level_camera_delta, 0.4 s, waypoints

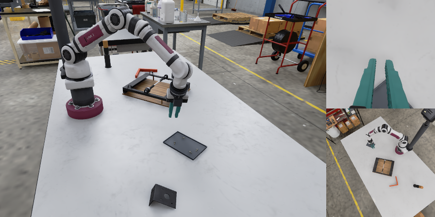R 51 507 787, -8 95 31, 100 6 6, 15. Camera 575, 1 52 86, 100 -1 0

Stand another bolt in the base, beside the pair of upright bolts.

R504526395464512492500
